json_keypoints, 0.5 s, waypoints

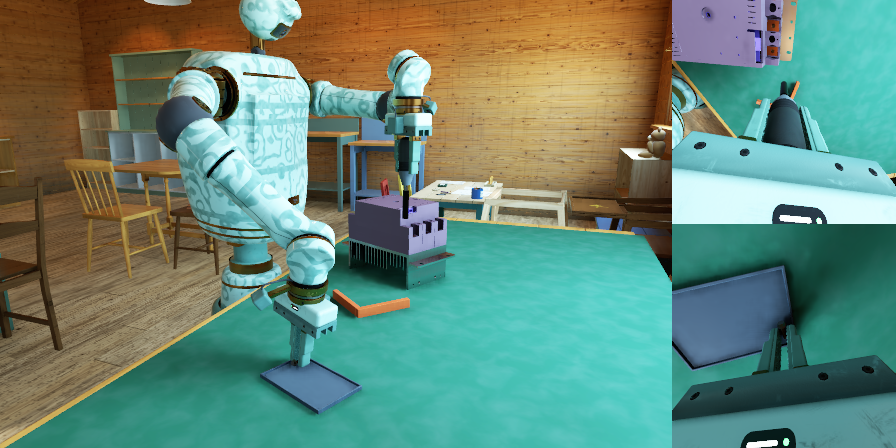R 410 -453 17, -16 6 -99, -93 33 17, 10. L 482 -63 308, 0 -1 -100, 82 -57 0, 37. Base. Camera 800 -1144 445, -41 88 -23, 91 41 -1
{"right": {"points": [428.6, -459.8, 135.5, 423.4, -458.1, 14.7, 395.7, -448.1, 19.8]}, "left": {"points": [482.6, -62.0, 427.5, 505.6, -79.1, 307.5, 458.6, -46.6, 307.5]}, "base": [0.0, 0.0, 0.000]}

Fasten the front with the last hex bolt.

{"right": {"points": [429.1, -459.7, 139.3, 419.2, -456.4, 19.3, 400.7, -449.7, 22.7]}, "left": {"points": [482.6, -62.1, 428.5, 501.4, -76.3, 308.5, 462.8, -49.7, 308.5]}, "base": [0.1, 0.0, 0.000]}
